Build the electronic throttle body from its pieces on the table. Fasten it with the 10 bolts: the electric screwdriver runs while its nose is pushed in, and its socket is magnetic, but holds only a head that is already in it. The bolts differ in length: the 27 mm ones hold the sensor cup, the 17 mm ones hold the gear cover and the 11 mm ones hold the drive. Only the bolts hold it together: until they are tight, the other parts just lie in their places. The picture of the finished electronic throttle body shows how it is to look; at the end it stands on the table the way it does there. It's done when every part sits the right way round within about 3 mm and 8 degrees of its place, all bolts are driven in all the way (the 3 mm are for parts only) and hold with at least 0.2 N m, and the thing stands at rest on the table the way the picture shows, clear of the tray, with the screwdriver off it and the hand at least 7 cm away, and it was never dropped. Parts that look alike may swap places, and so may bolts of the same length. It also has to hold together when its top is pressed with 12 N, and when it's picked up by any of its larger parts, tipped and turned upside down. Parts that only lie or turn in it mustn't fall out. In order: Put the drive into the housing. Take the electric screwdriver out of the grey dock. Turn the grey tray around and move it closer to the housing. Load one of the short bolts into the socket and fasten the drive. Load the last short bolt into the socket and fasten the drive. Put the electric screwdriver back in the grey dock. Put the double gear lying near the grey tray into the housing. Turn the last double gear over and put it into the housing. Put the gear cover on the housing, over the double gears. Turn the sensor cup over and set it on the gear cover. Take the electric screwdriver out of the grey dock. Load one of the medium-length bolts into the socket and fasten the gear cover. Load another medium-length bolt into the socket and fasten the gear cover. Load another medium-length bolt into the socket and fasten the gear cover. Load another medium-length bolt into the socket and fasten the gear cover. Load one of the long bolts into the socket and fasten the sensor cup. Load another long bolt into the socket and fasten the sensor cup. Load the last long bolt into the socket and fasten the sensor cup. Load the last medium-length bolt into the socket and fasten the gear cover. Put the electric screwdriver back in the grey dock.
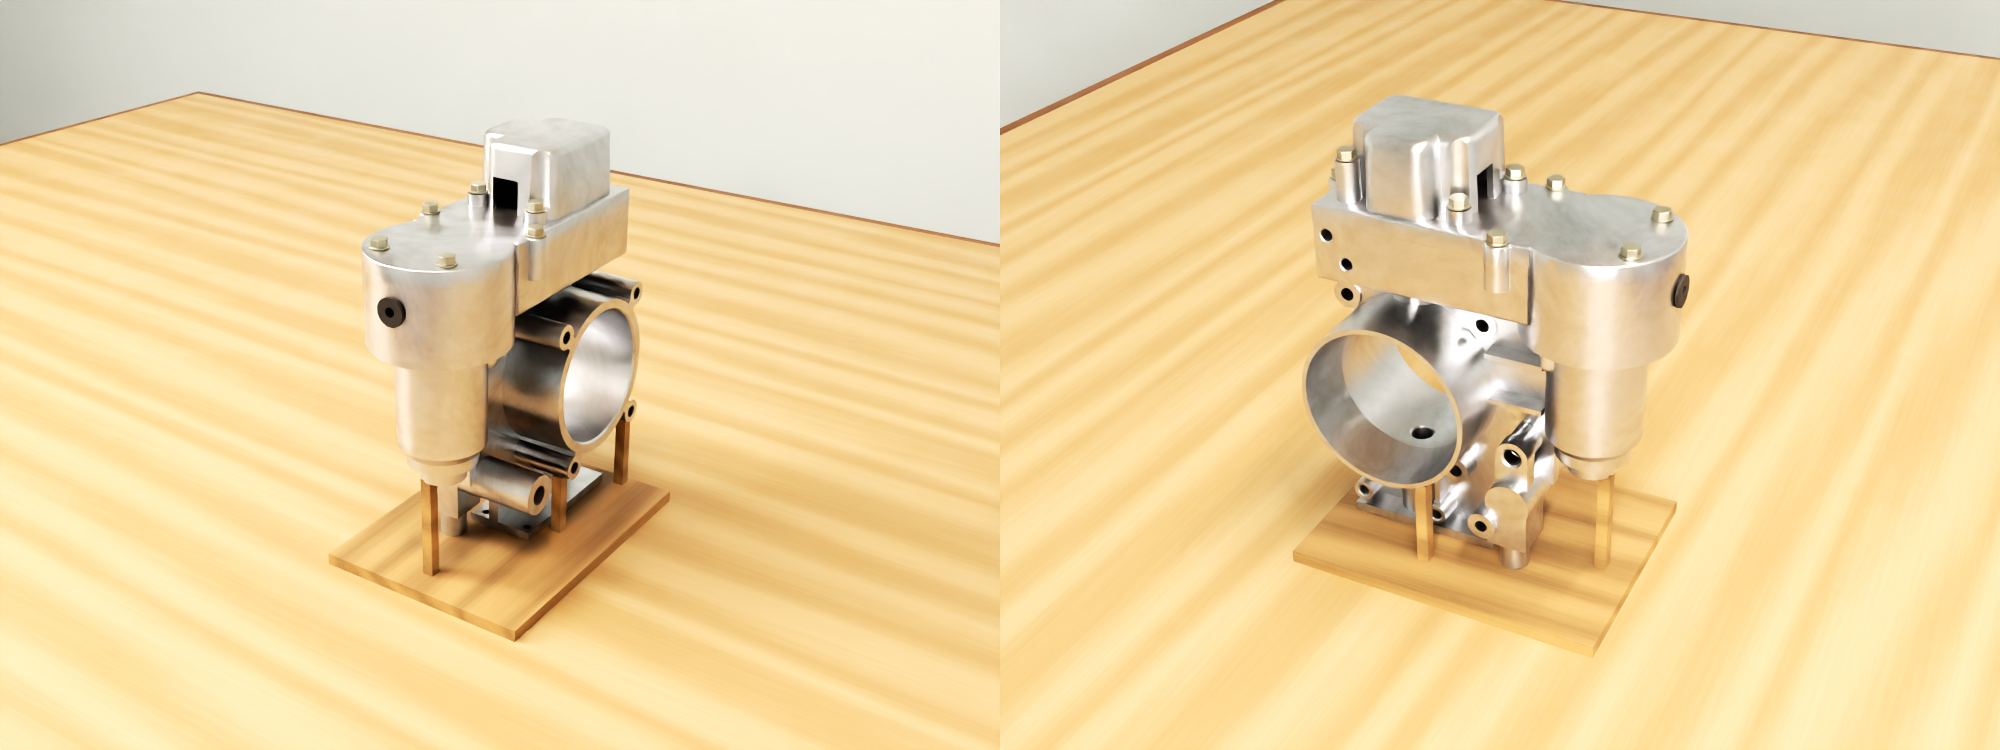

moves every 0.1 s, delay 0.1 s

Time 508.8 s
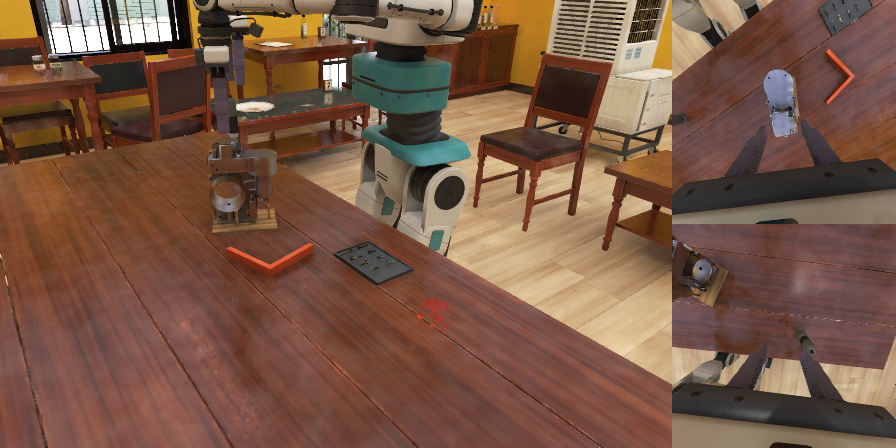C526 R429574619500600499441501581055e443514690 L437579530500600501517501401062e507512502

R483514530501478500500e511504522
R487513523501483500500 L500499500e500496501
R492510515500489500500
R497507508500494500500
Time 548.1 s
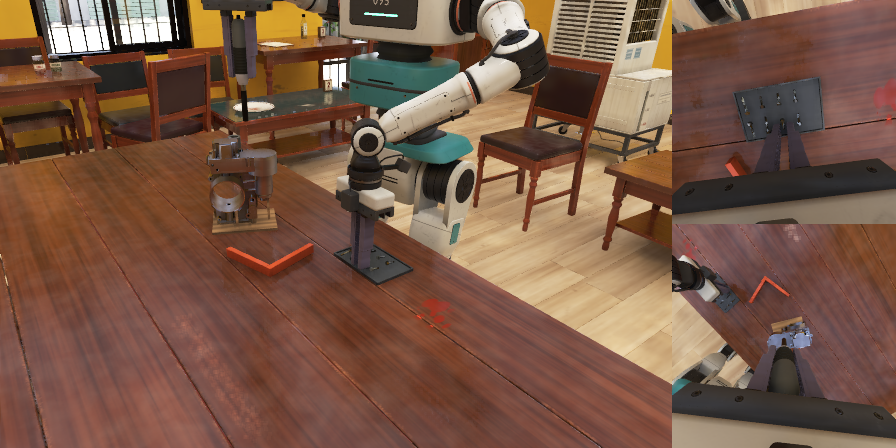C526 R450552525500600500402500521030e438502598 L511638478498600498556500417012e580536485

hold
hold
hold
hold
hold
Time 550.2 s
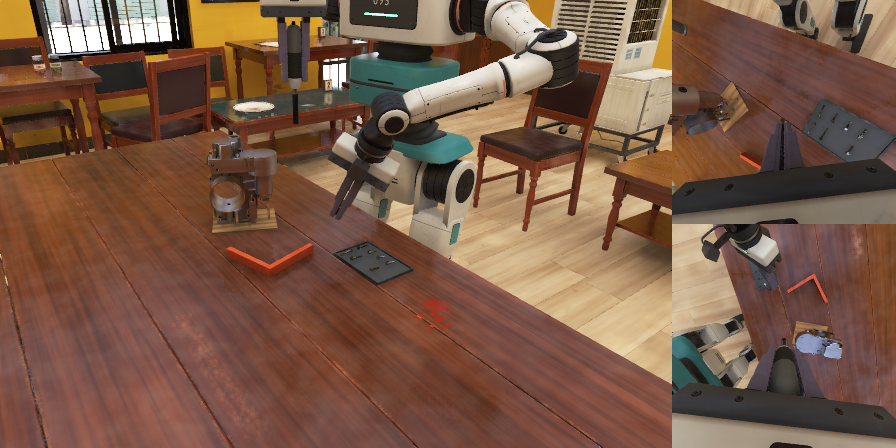C526 R477556533500600500402500479030e439501596 L498617499462587533587546479003e594536485

L481479527526480505500
L482479527527481504500
L483478527528482502500
L484476527529484501500
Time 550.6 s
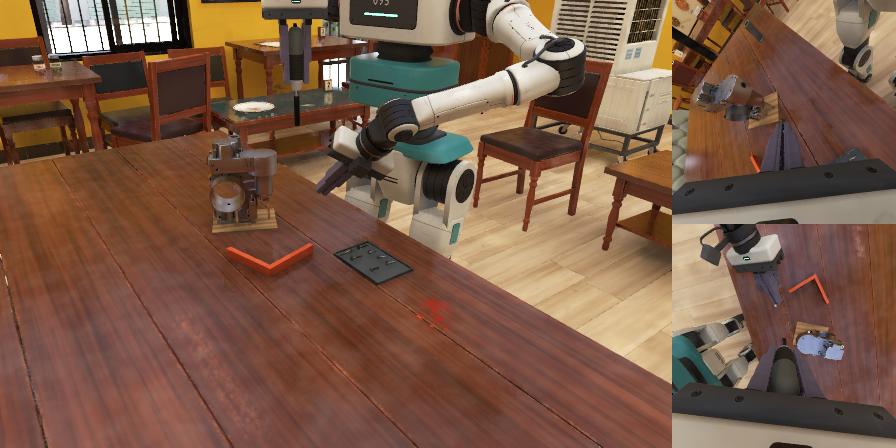C526 R478556533500600500402500479030e440501596 L490608512445567550583549527003e598540486

L484476526529486501500
L484476526530487500500
L485476526531489500500
L485477524529491499500
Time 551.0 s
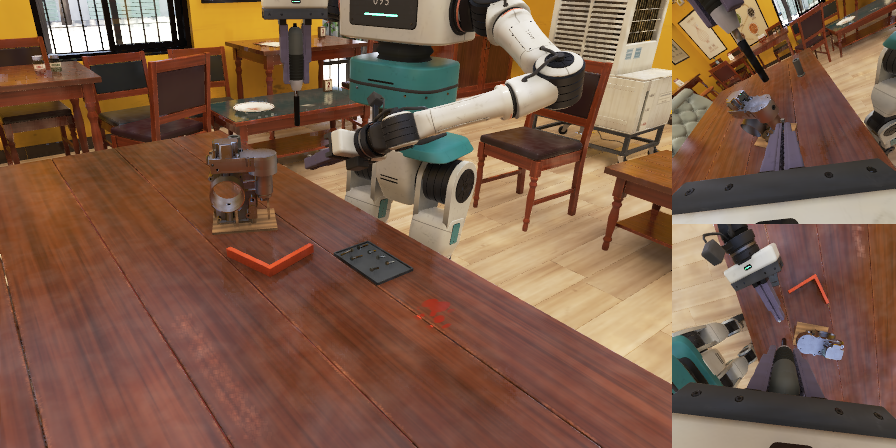C526 R478556533500600500402500479030e440501596 L483597523433542562574527562003e600546488

L486479520526493499500
L490484515520496499500e496510504
L495491510512498500500
L498496504505499500500
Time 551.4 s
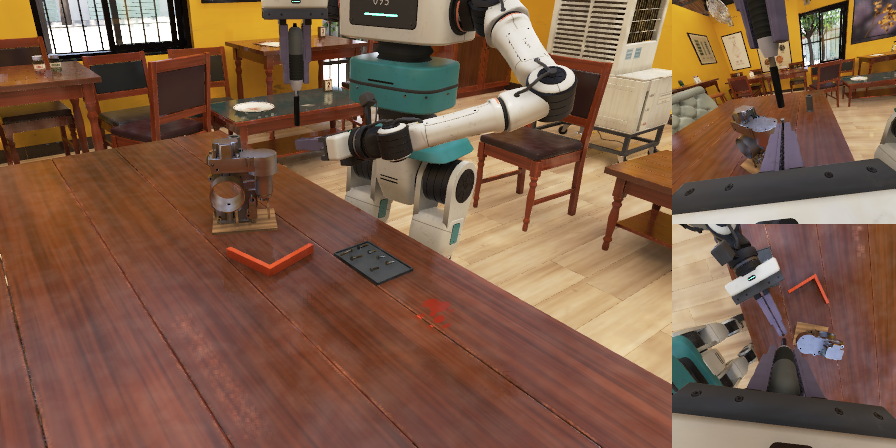C526 R478556533500600500402500479030e440501596 L478589531428521566568501573003e598552491

hold
L500500501500500500500
hold
hold
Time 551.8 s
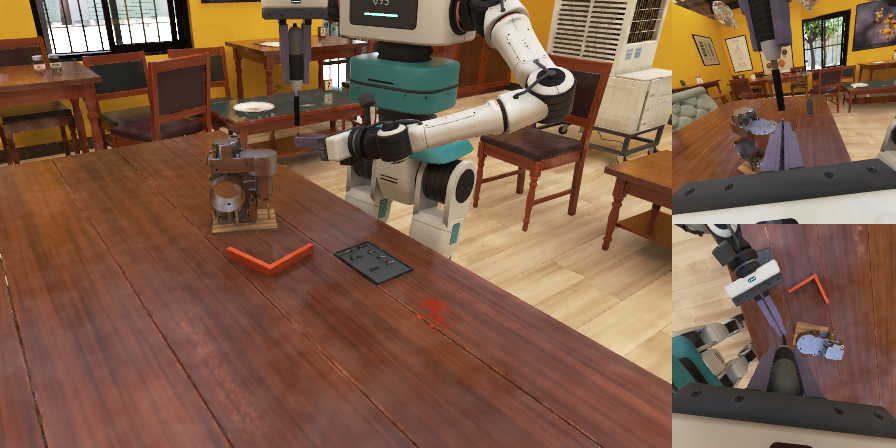C526 R478556533500600500402500479030e440501596 L478588532428519566567499574003e598553491

hold
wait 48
R500500500500497500500
R500503499500479499500
R500507498499458499500
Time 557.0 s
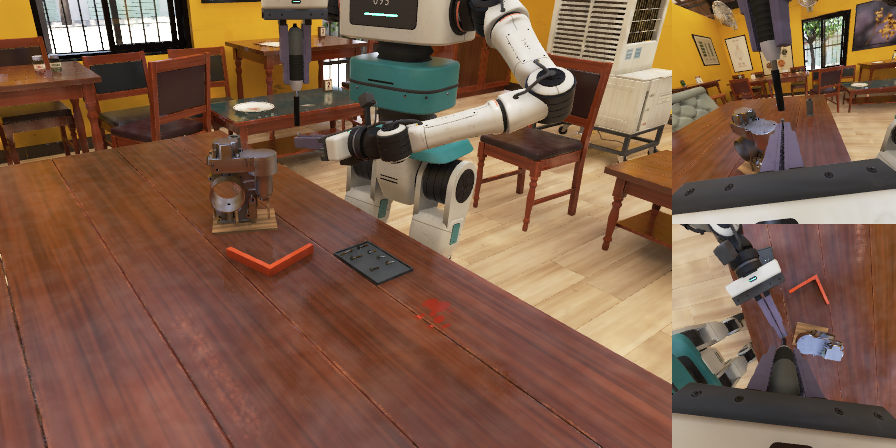C526 R478557532500600500404500473030e440501596 L478588532428519566568499574003e598553491

R500508498499448499500
R501506499500449500500
R501504499500467500500
R501503500500490500500
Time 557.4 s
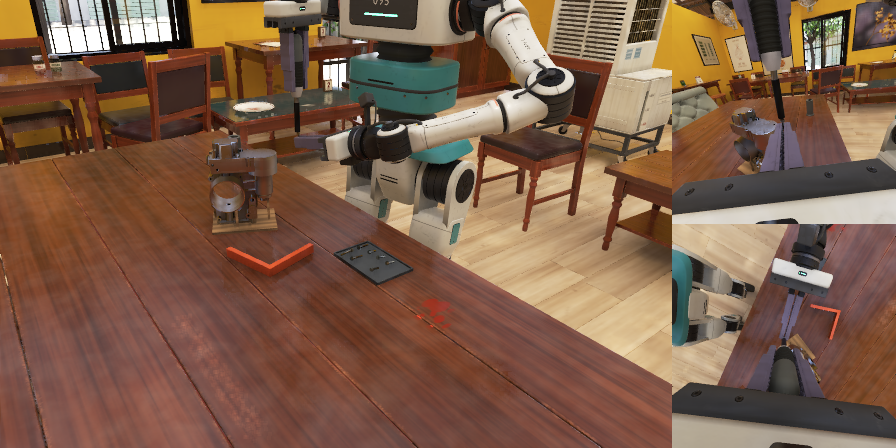C526 R478560532501600500446501416030e439506595 L478588532428519566568499574003e598553491

R501501500500519500500e500495501
R501500500500543500500 L500499500
R501500501500552500500
R500500501500554500500
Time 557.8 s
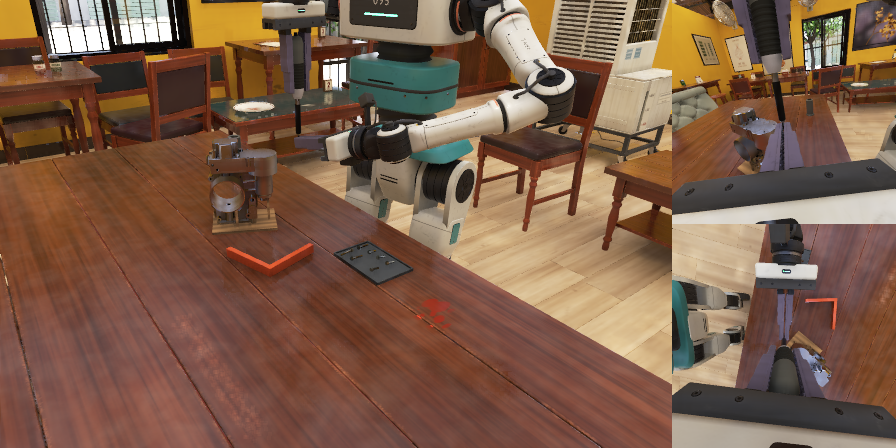C526 R478561532501600500418501442030e439505595 L478589532428519566568499574003e598553491

R500500501500555500500
R500500501500555500500
R500500500500554500500
R501499500501551500500
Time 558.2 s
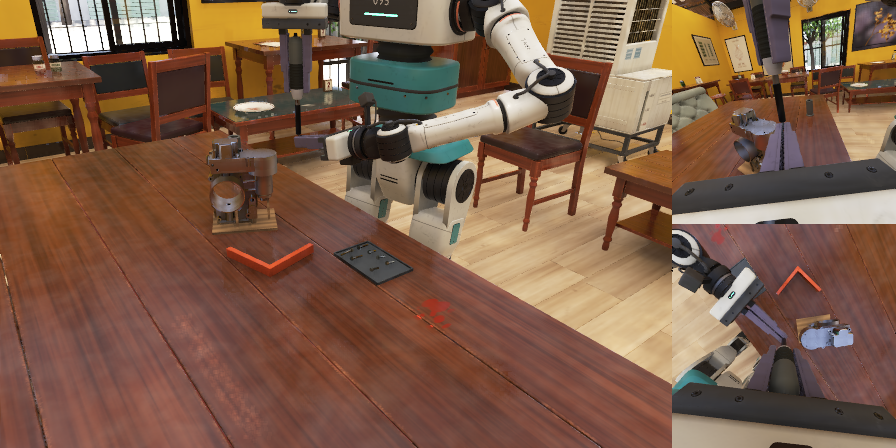C526 R478561532500600498402501522030e439502596 L478588532428519566568500574002e598553491

R501499500501533500500
R501500500500512500500
R500500500
hold
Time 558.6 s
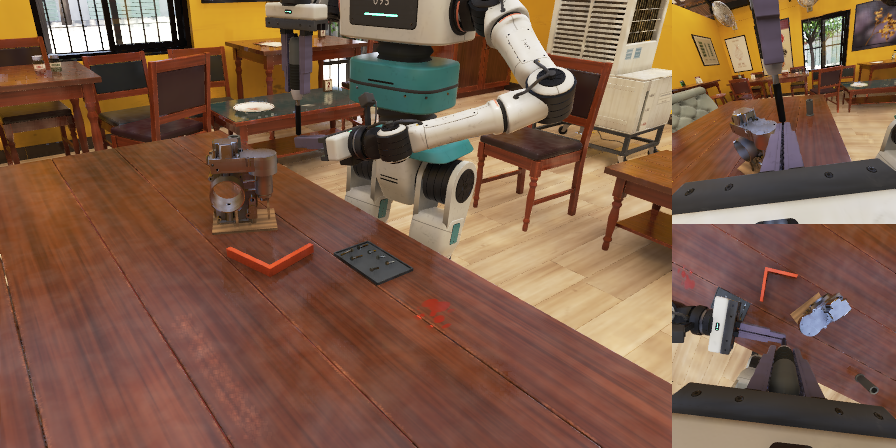C526 R478561532499600499419500558030e440501596 L478588532428519566568499574002e598553491

hold
hold
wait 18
L500500500500500500515
hold
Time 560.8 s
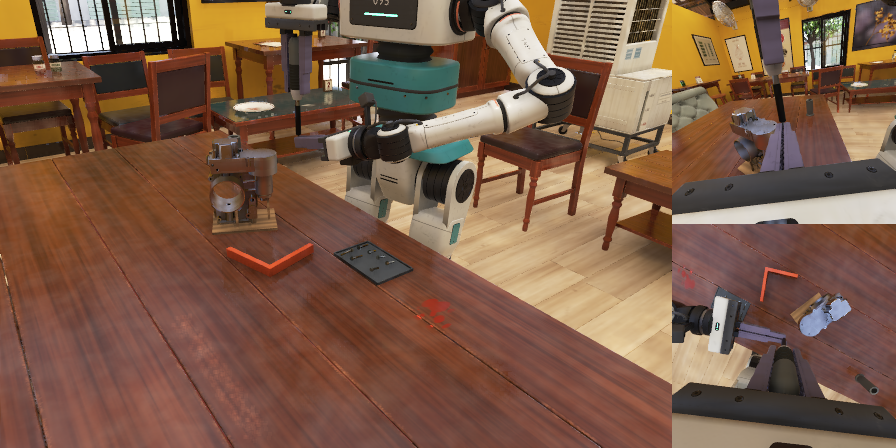C526 R478561532500600499419500558030e439501596 L478588532428519566568499574002e598553491

hold
hold
R500498500 L501500500
R500495500 L503499498
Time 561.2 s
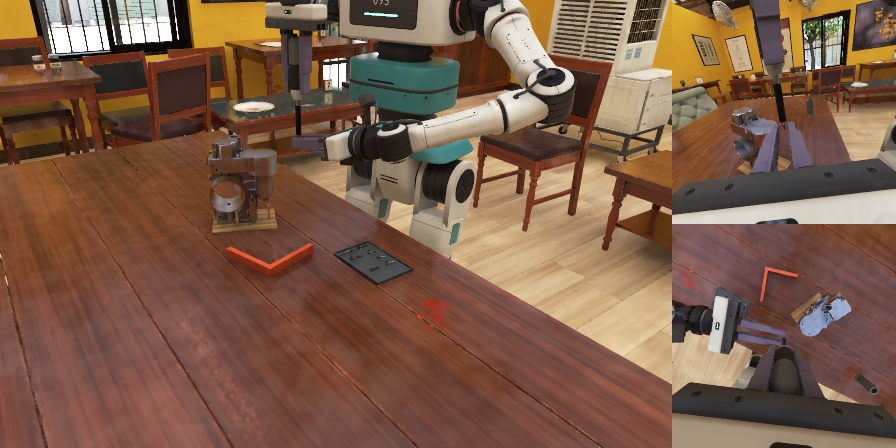C526 R478561532500600499419500558030e439501596 L478588532428519566568499574017e598553491

R498492499500499500500 L506499496
R491488498500496500500 L510501490500499496500
R481486496500492500500 L514505483501498491503
R469490492500488500500 L516512478501497484500
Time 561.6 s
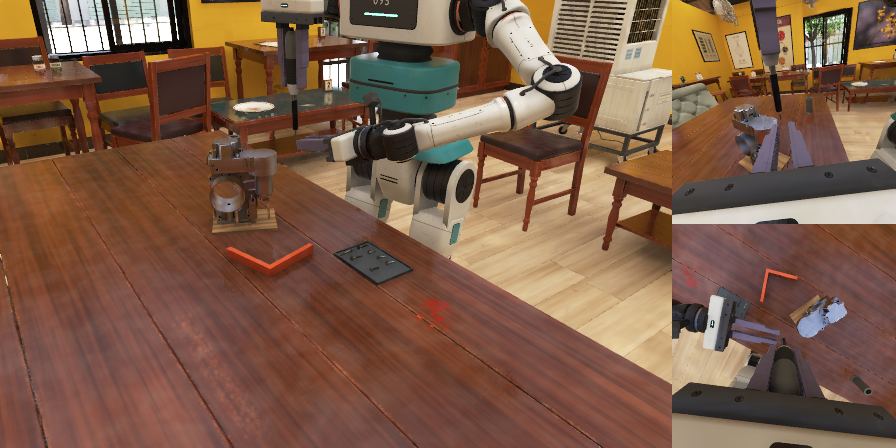C526 R475557531500600499416500554030e440500597 L481589528428522566567496574017e600552491

R460496489500484500500 L518519475501495478500
R456501489500483500500 L519523474500493474500
R457504490499483501500 L521524475500492471495
R467511492499487501500 L522525474499490470500
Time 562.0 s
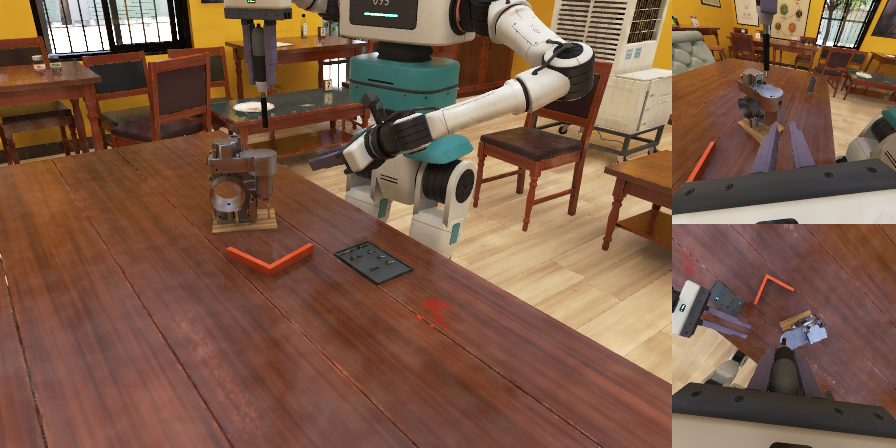C526 R458556527501600500406501533030e438501598 L489597517434546560555475580020e603542488

R479517495500492500500 L522526473499488471494e493472493
R490516498500495501500 L521526472498486472504
R498512499 L520525471496485473490
R501505500 L520525470495484473500
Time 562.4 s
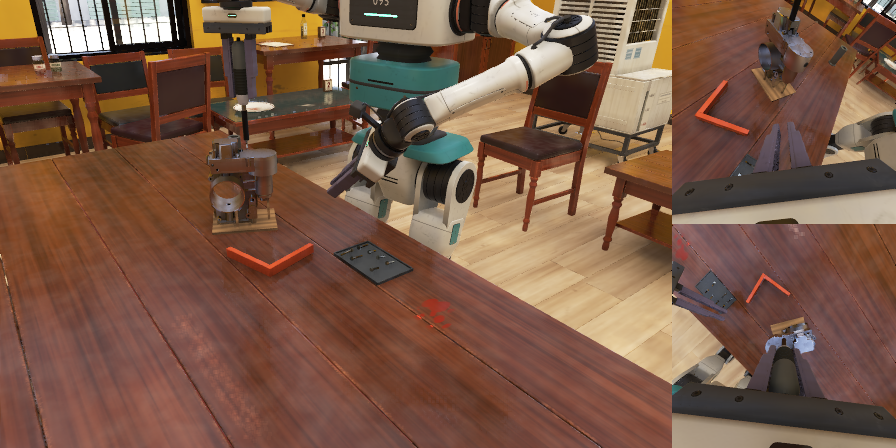C526 R450563525500600499402500522030e436505599 L499609505450573547524459588014e600530485

R501501500 L521525468495483474500
L523525469493482476500
L524524470492480477500
L523522470491479478500
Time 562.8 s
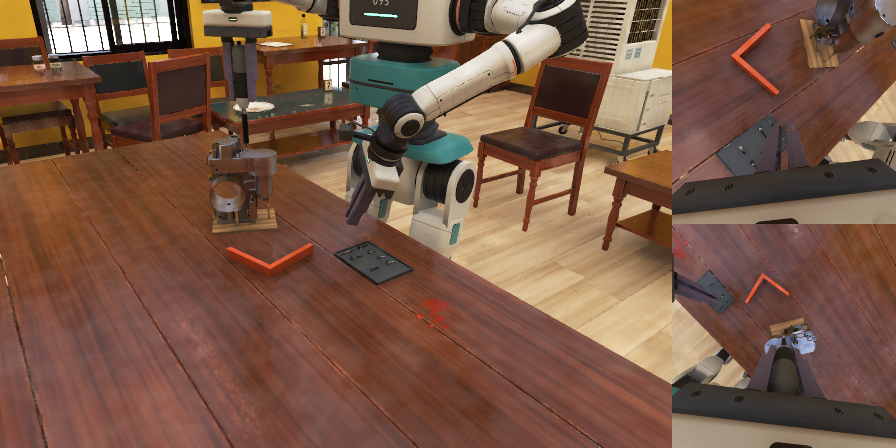C526 R450564525500600499402500522030e436506599 L508620491471591529484466593010e593523483

L522521470489480479500e477495499
L519518473489482481500e480504500
Re500498501 L517516478490483485500
L512511484492488490505e486503501
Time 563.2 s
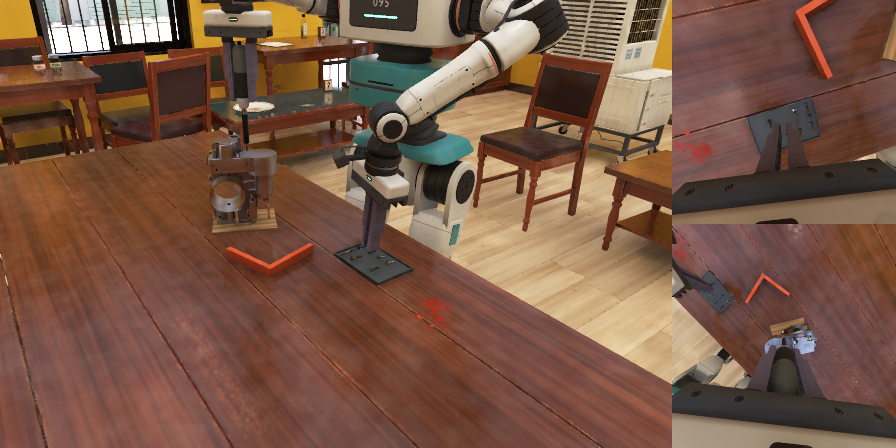C526 R450565525500600499402500522030e436507599 L517629479495599509451490586010e584521483

Re499496501 L507506491495493494500
L504504497e496503500
L500500499499499499500
L501502501500500499497
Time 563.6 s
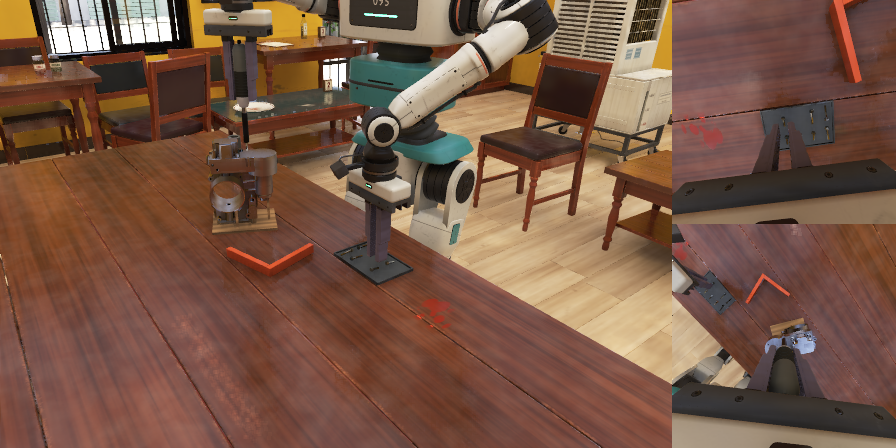C526 R450564525500600499402500522030e436505599 L520631475502600502442500582015e579521484

R500498500
hold
hold
hold
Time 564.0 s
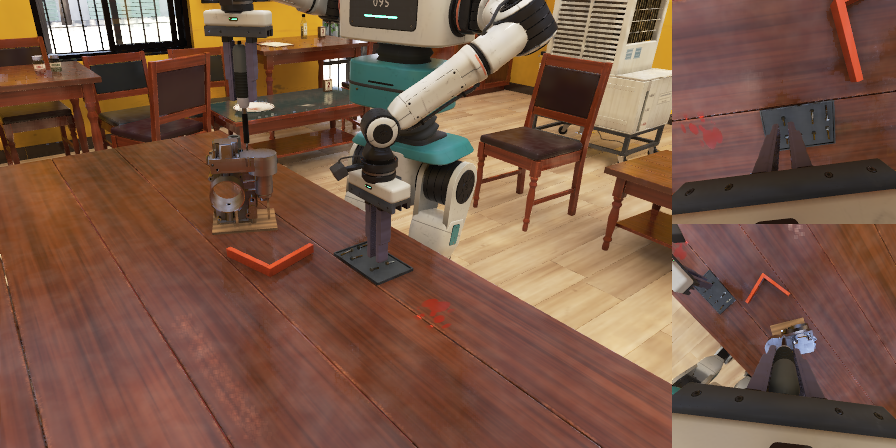C526 R450564525500600499402500522030e436506599 L520631475503600502442500582013e579522484

hold
hold
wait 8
R500502500 L500502500
hold
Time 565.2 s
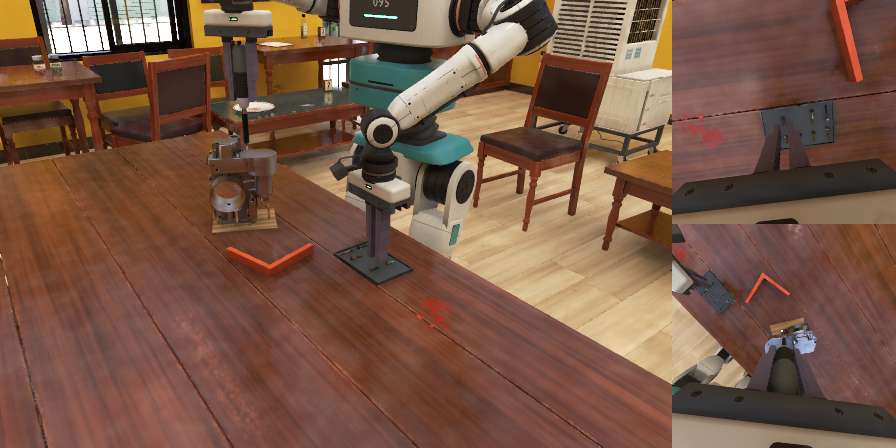C526 R450564525500600499402500522030e436506599 L520631475503600502442500582012e579522484

hold
hold
hold
hold
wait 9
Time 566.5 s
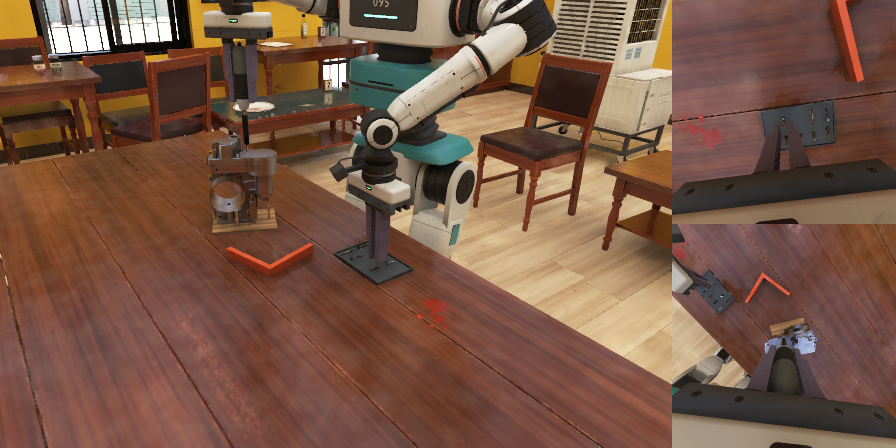C526 R450565525500600499402500522030e436506599 L520632475503600502442500582012e579522484

hold
hold
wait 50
R501501500 L501501500
R501506500 L501504501
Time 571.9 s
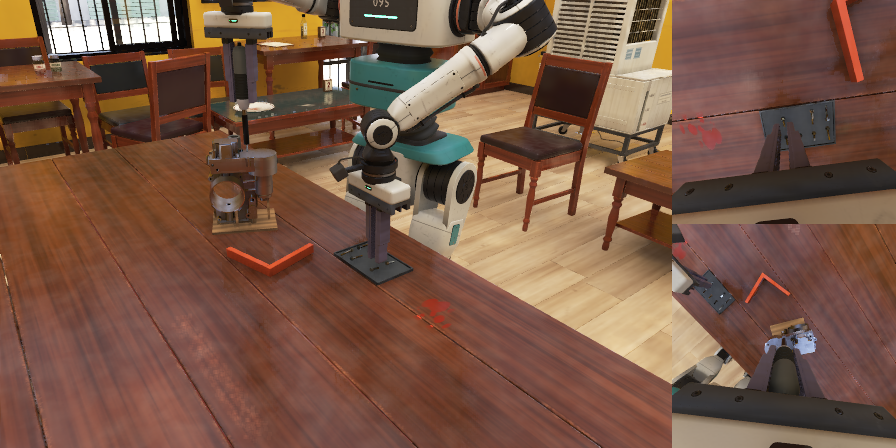C526 R450565525500600499402500522030e436506599 L520632475503600502442500582012e579522484

R501508500 L501508501e503509500
R500507500500500499500e499504501 L501510501
R500504500 L502510501e503510500
R499502500e499499500 L501509501
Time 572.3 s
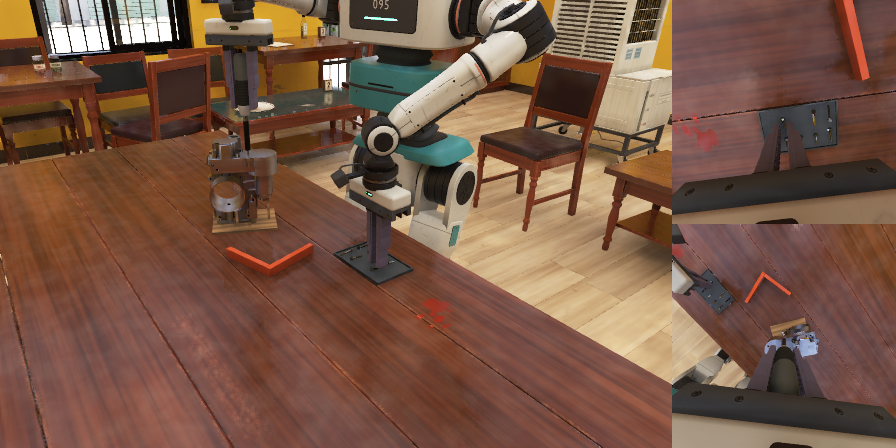C526 R450568525501600499402501522030e436508599 L520635476503600502442500582012e579525484

R500502500 L502509501e500506501
R500503500 L499504499
R500503501 L501504500
hold
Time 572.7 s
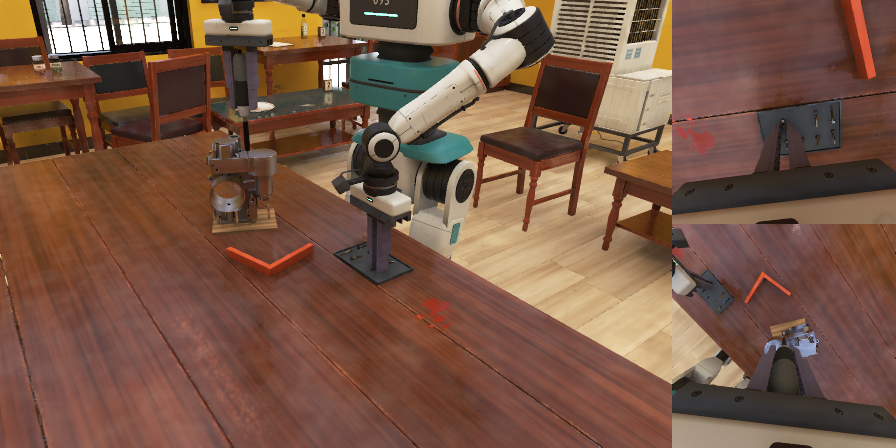C526 R450568525500600499402501522030e436508599 L521638476503600502442500582012e579527484

hold
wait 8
R500501500
R500498500
R500498500
